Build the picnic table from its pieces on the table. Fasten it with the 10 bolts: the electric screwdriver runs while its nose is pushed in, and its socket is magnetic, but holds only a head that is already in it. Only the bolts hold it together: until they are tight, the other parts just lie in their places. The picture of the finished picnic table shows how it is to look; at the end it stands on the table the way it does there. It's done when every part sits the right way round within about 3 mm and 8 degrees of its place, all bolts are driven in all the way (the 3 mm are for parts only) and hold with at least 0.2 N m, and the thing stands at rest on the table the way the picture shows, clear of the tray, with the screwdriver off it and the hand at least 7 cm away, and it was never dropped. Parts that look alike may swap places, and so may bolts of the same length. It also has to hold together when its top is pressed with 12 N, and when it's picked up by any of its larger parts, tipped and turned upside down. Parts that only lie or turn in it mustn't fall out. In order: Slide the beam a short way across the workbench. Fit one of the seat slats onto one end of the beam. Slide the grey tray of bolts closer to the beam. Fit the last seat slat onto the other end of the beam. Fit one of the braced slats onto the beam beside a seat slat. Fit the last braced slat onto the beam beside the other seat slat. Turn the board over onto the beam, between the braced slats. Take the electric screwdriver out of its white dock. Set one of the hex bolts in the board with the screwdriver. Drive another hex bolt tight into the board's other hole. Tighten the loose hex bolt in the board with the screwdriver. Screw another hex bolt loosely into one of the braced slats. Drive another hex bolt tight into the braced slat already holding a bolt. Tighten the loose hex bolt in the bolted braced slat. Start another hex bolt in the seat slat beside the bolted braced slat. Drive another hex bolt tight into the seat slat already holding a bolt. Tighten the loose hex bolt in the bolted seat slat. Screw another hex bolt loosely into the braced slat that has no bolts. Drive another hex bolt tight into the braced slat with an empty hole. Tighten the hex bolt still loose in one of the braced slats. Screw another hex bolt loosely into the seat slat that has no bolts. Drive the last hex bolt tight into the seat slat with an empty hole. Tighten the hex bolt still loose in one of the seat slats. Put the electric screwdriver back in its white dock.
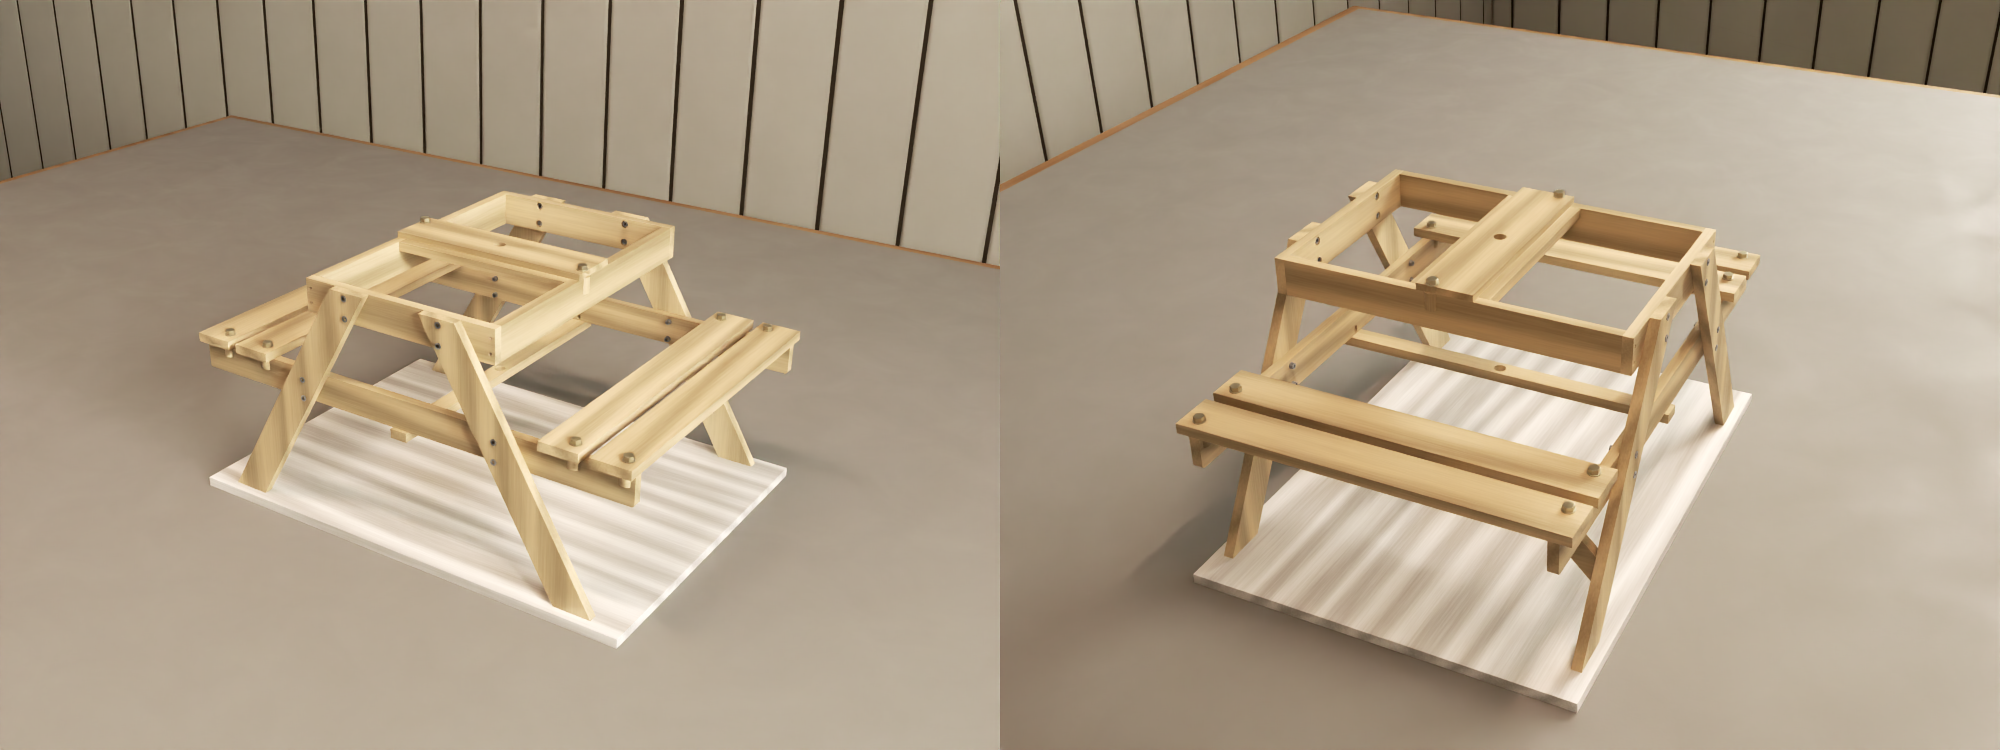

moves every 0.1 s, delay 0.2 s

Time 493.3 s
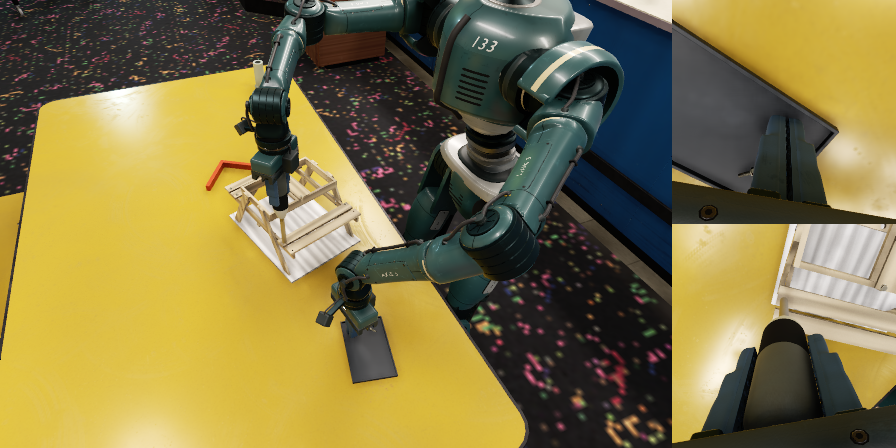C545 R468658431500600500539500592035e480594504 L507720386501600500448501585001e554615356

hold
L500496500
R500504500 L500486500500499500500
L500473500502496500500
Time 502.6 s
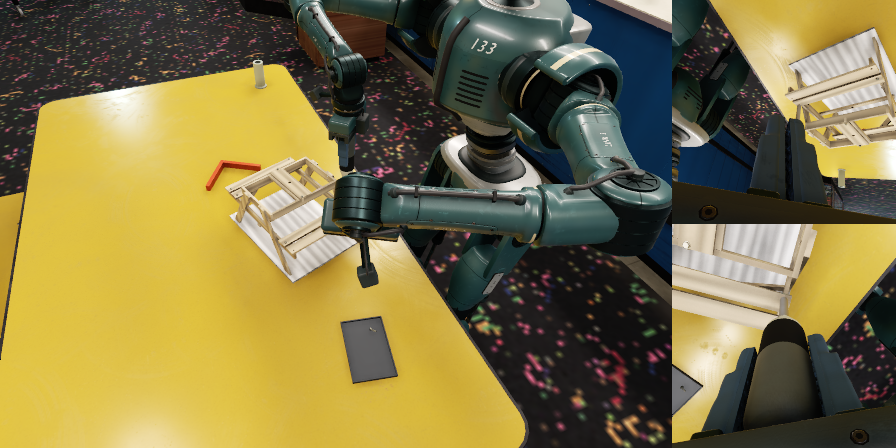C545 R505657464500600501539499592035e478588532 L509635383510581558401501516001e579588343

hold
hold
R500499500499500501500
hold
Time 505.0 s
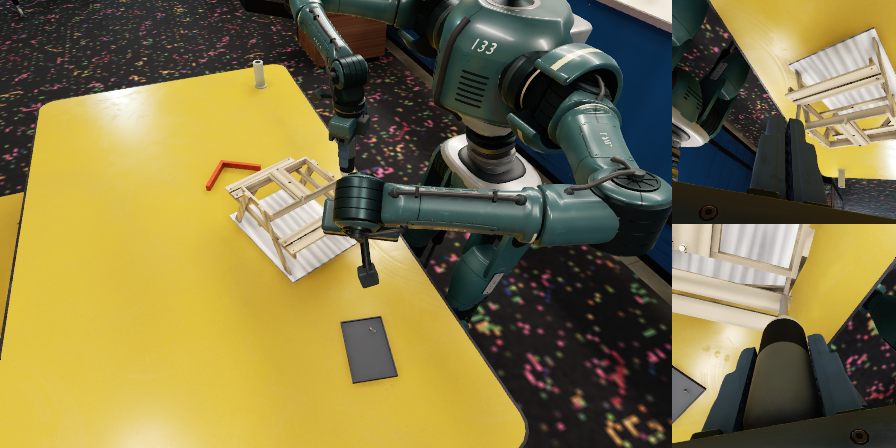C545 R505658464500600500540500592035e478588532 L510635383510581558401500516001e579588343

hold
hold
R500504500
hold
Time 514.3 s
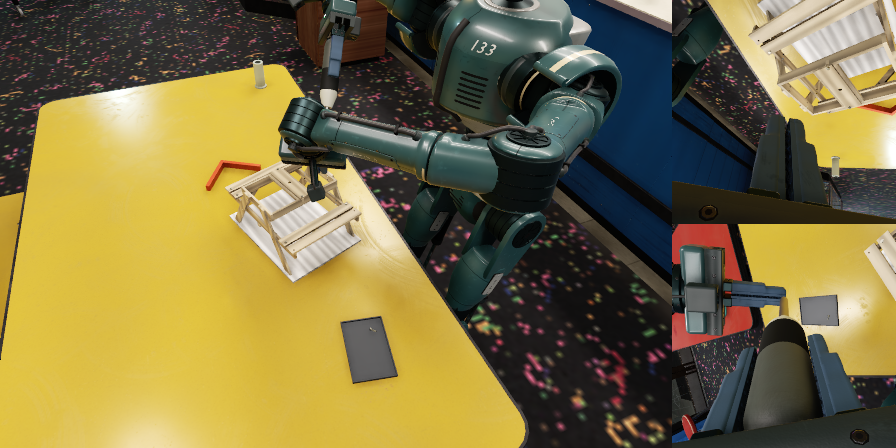C545 R495602453489571430476566571035e491578564 L491632423509581558401500516001e553583356

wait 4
L500498502
L500495504
L500494505
L500495504
L499496503e498495502
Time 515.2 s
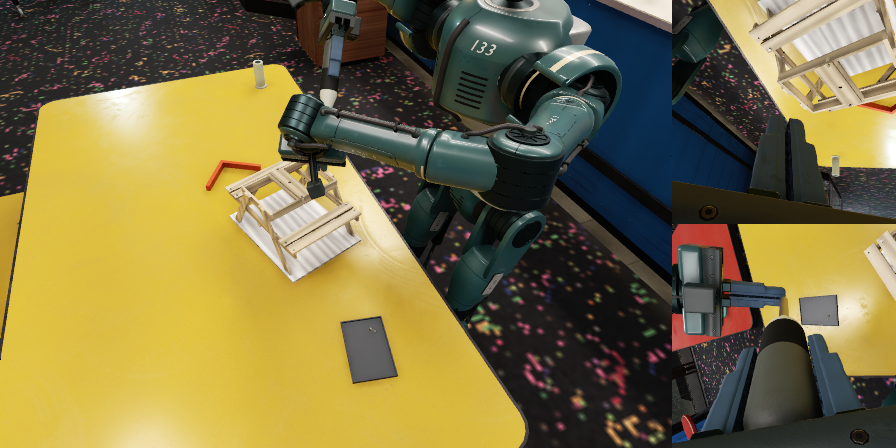C545 R495602453489571430476566571035e491578564 L491631424509581558401500516001e552583356

L499497502
R500499500500495505500 L500498502
R500500500502487513500 L501498503
R500499500503480520500
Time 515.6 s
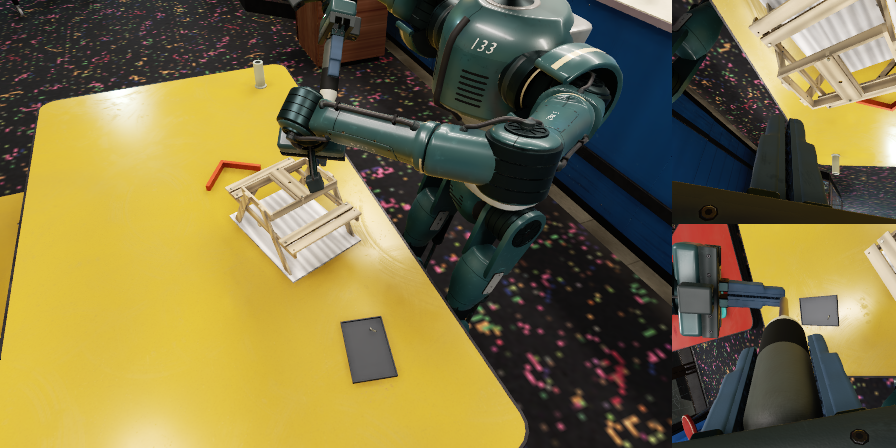C545 R495602453489571430472565570035e491578564 L491630425509581558401500516001e552581357

R500500501504476524500 L502498502
R500501500504474525500
R500501500504474526500 L500499502
R500500499504476525500 L498499502
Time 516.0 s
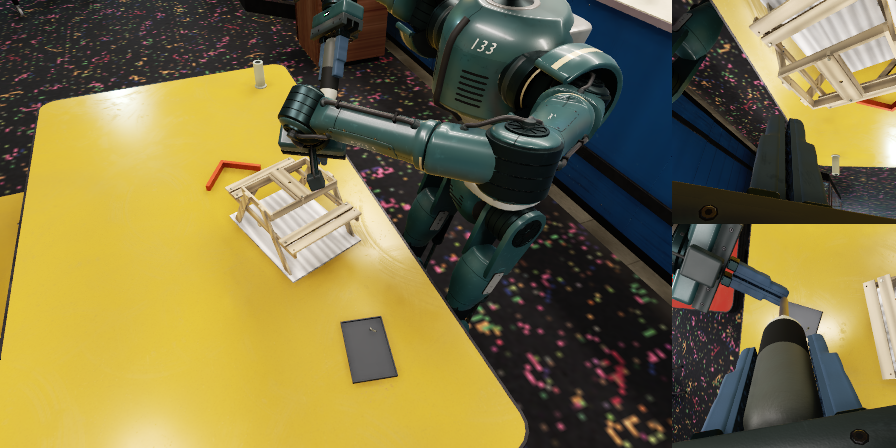C545 R495602454489570430436549559035e491579564 L491629426509581558401500516001e552581357

R500500499504478522500 L498498501
R500500499502489510500
R501501500499506493500e501498501 L500497499
R501500500497518481500 L501498499
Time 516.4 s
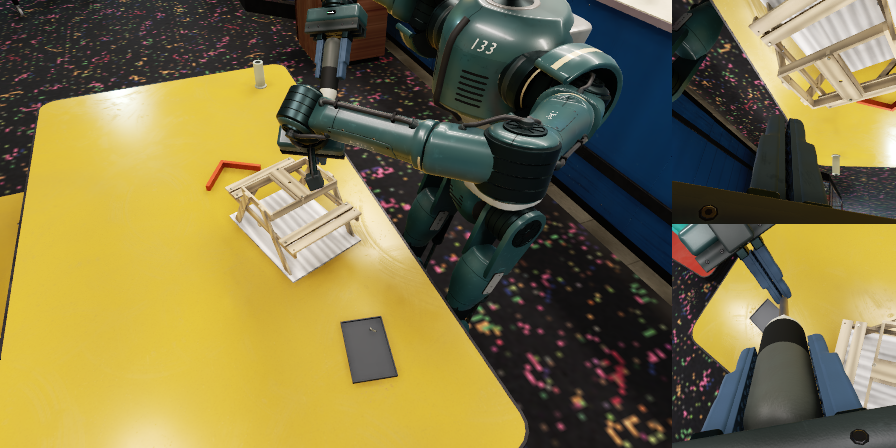C545 R494601453489571430409520535035e490580563 L490629426510581558401501516001e551581357

R501500500496523476500 L502499499
R501501500496525474500 L502500500
R500501500496526474500 L501501502
R500500500497525476500e501494500 L499501502
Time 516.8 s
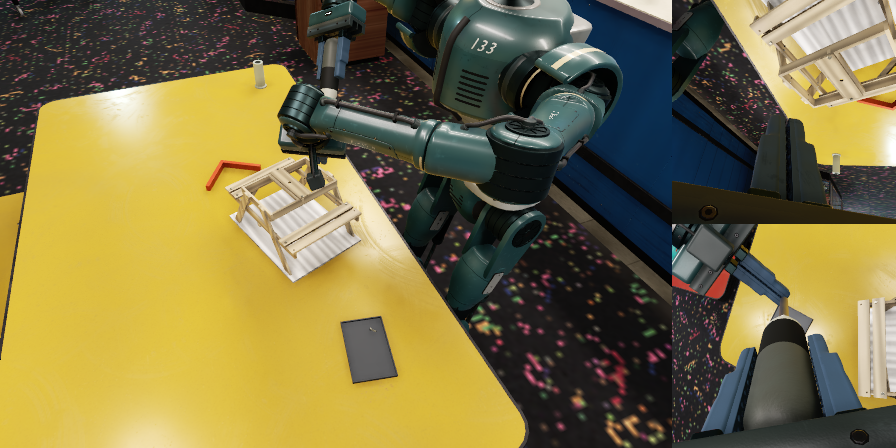C545 R495602453489570429435549558035e491580564 L491629425510581558401500516001e552581357

R500499500497522479500 L498500502
R501499500497515486500 L498499500
R501500500498506493500 L500499499
R501500500500501498500
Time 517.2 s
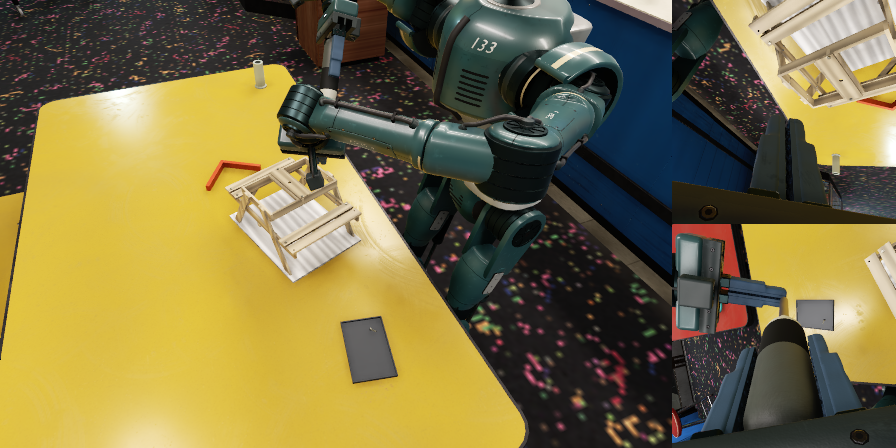C545 R495602454488571430471565570035e491578564 L490629426510581558401500516001e551581357

hold
hold
hold
hold
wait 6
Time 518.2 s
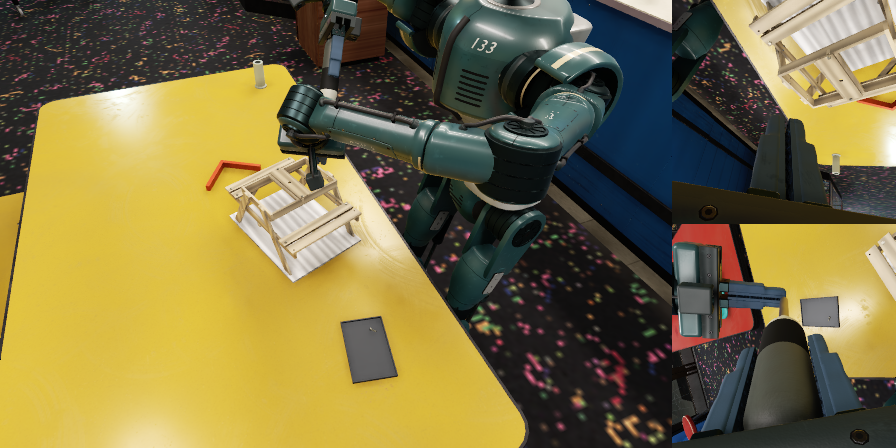C545 R495602454488570430475566571035e491578564 L491629426510581558401500516001e551581357

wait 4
L500500500500500500515
L500500500500500500508
hold
R500498500499500500500
R499498500500501499500 L501503498
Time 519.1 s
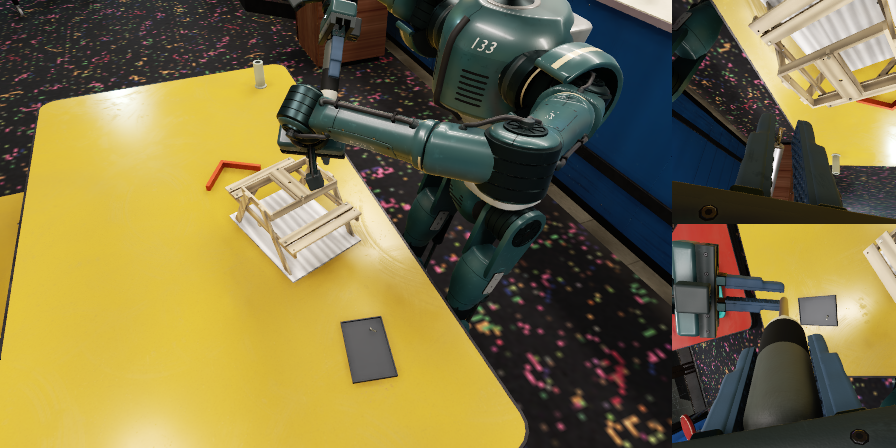C545 R495603454489571430475566571035e491578564 L490629426509581558401500516009e551581357

R497500501503502498500 L501512490500504503500
R493505499507503496500 L501519484500509507500
R487516490512505494500 L504521485499518512500
R483526482515507492500 L507521489499525517500
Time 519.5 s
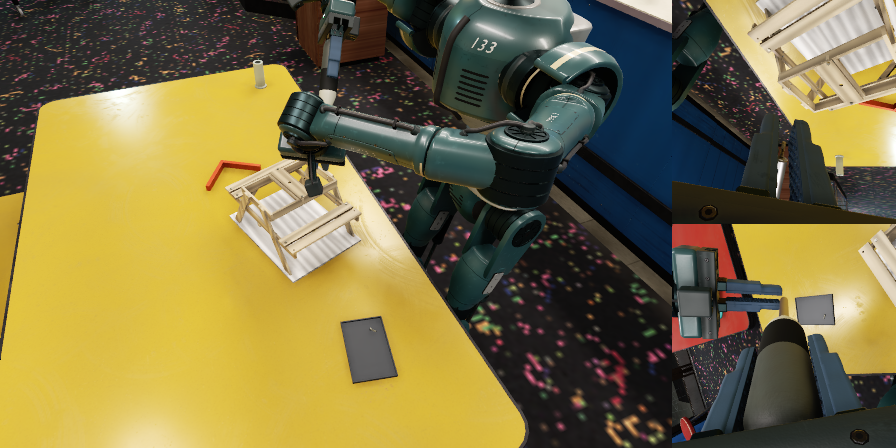C545 R494603454490575435480563575035e490577562 L491634422509581557403496522009e553584356

R482533478517509492500 L507521490499528519500e506510494
R481534477517509492500 L507520490498529519500
R481535476516509493500e489497449 L508519491498529518500
R480536476516510494500 L508519492499530518500
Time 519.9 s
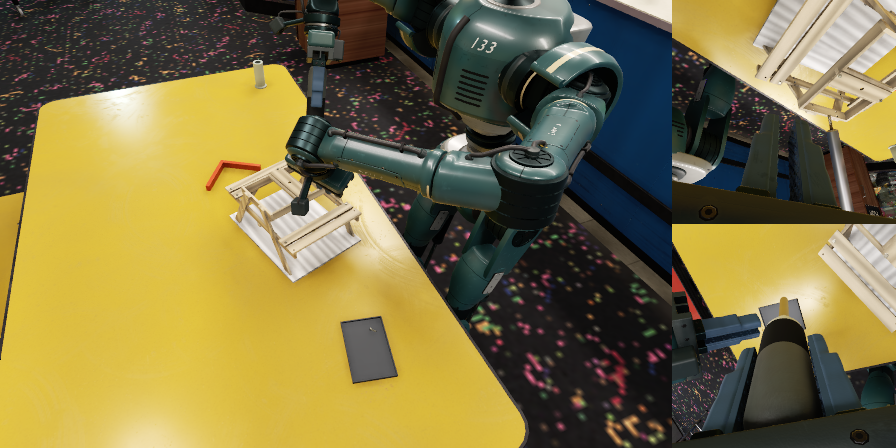C545 R487615446492588454494546589035e484575547 L494642418509585552419475554009e555588354

R482536476516510495500 L507520492498530517500
R483535476516509495500 L507519492498530517500
R484536477515509496500 L507519492498530516500e505507497
R484534479514508497500e505514450 L507519492498531516500
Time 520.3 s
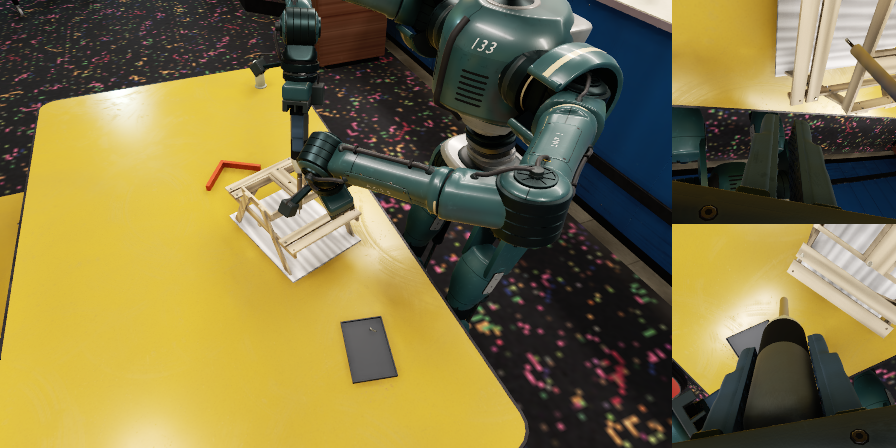C545 R478633434497598481512519597035e480577518 L498651414508589545465460585009e558594351

R487529484511506498500 L507519491498531515500
R491523488507504499500 L508520491498531514500
R496518494504502500500 L509520491498531514500
R498511498 L508518491498532514500
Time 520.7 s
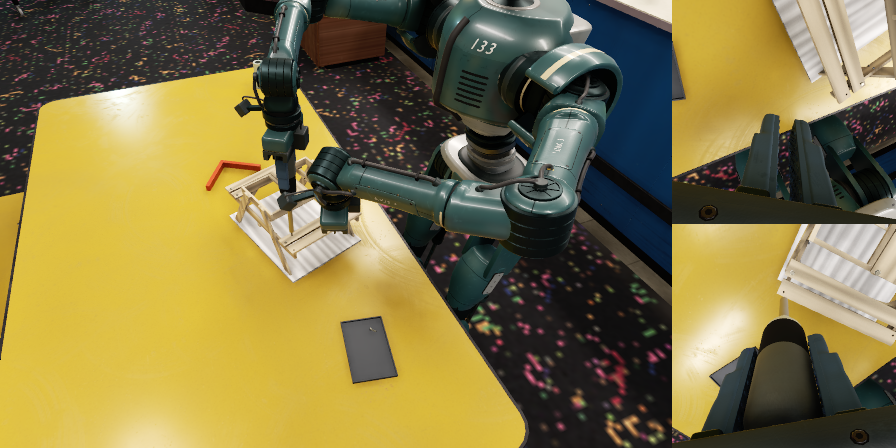C545 R473646426500600499522501598035e483583500 L501660409507592538516461591009e560597350

L508518491497532513500
R500500500 L508519491497532513500
L507519491497532512500e505505498
L507519491497532511500
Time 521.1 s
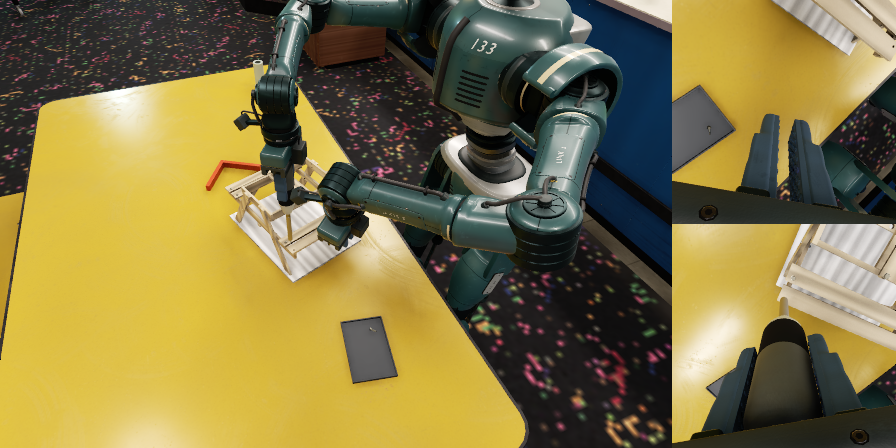C545 R472649426500600500523500597035e483585498 L504668406505594532558471576009e562601349

L507518491497533511500
L508519491497533510500
L508518491497533510500
L508519492497533509500e504504498
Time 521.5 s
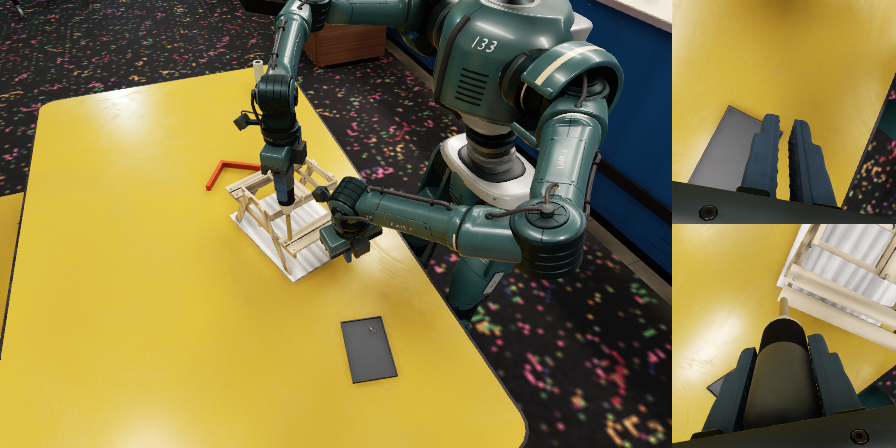C545 R472649426499600500523500597035e483585498 L506676402504597526591486539009e565604348

L508519491497533509500
L508519491497533508500
R500498500500501500500 L508519491497533507500
L508519490496534507500e502503500
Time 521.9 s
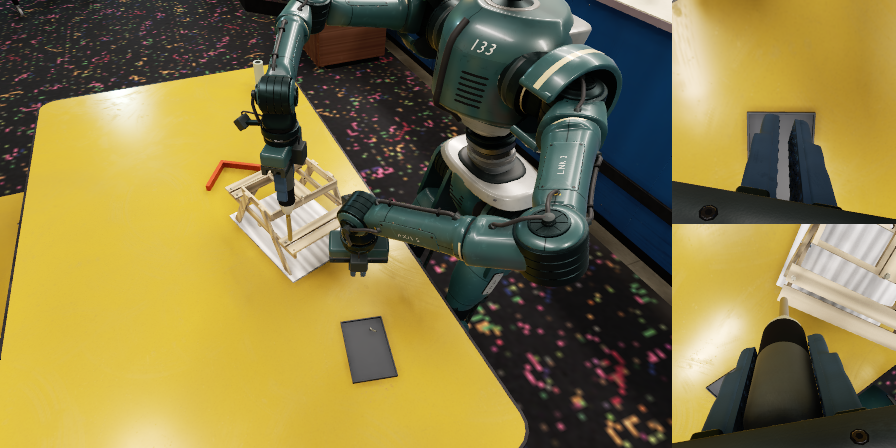C545 R472649426500600500523500597035e483585499 L510684398502598520600500491009e567606347

L508519490496534507500
L508519491497534506500
L509519491497534505500
L509518491496533505500
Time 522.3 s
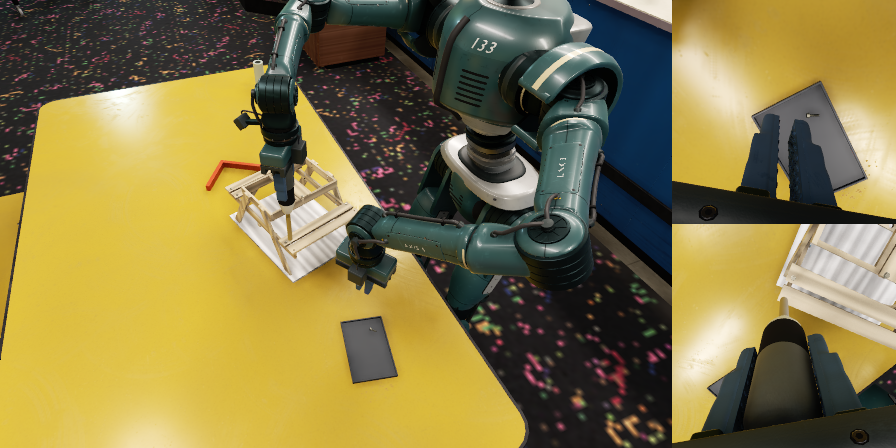C545 R472649426500600500523500597035e483585499 L513693394501599514582507443009e568608347

L509518492496533504500e500501500
L508518492496534504500
L507518492496534503500
L507517492496531502500
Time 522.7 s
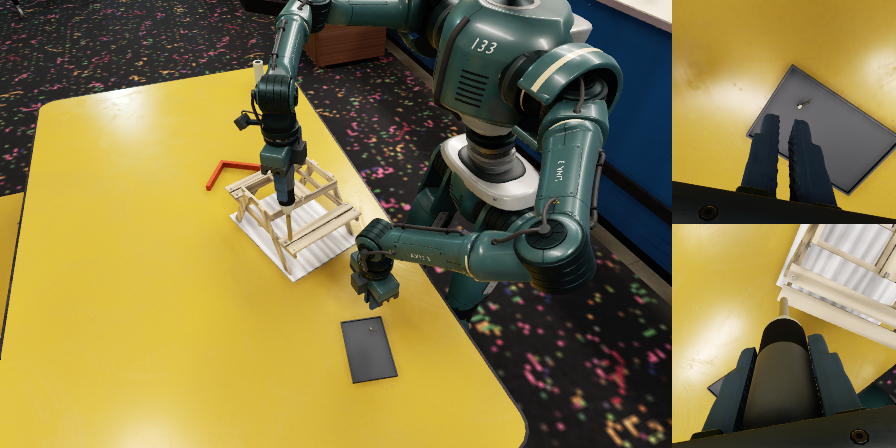C545 R472649426500600500523500597035e483585498 L516701390500600508543507410009e569610347

L506514493497525502500
L504511494497519501500
L503509495498516501500
L503507496498513501500
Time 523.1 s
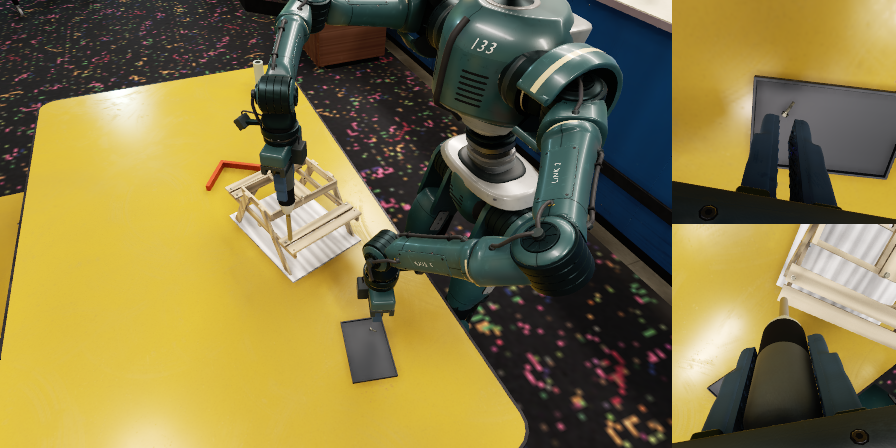C545 R472649426500600500523500597035e483585499 L519707387499600503502503400009e569612347

L502504498499507500500
hold
hold
hold
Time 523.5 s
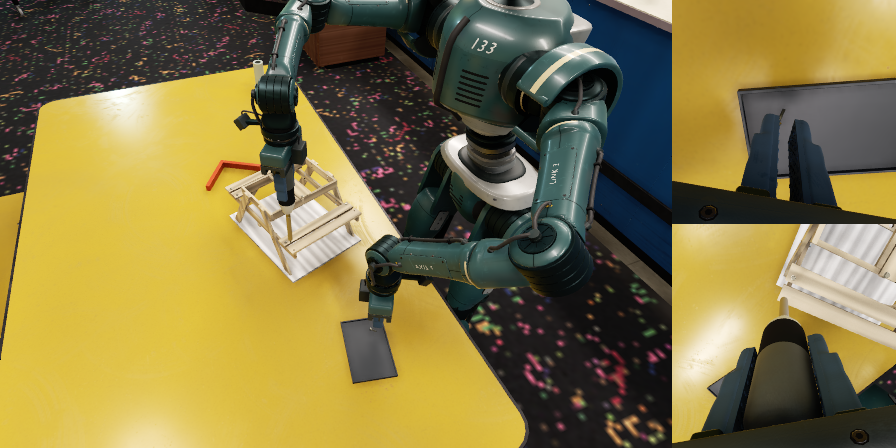C545 R472649426500600500523500597035e483585499 L520710386499600501486500401009e569612347

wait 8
R501500500 L501502500
R503506499 L501509500
R504512499 L500516500
R503512500 L500518500
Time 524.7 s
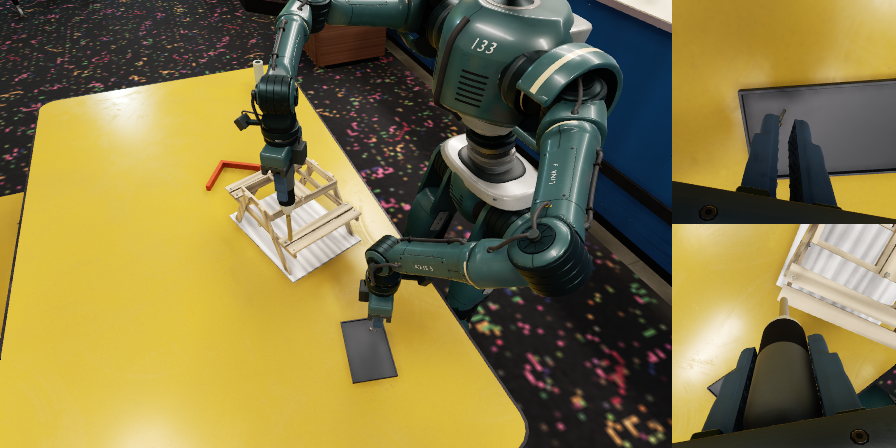C545 R472650425500600500523500597035e483585498 L520711386499600501487500401009e568612347

R502509501 L500516500e494506504
R501505500 L500511501
R500503500 L499506500
R500503500 L500505500
